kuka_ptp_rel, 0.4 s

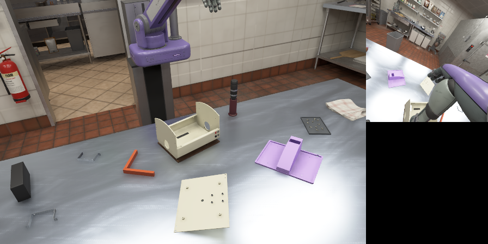R joints -21 128 16 -15 -87 31, 553 159 551, 13 13 -98, 97 -21 10, 93, tips 15 -10 122, 21 103 119, 4 105 123, -13 105 119, -28 101 98. Torso joints 692. Base. Camera 1545 -331 711, -80 26 -53, 34 94 -6

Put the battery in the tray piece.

PTP_REL {A1 10.21, A2 -5.88, A3 -2.2, A4 5.17, A5 10.03, A6 -1.02}
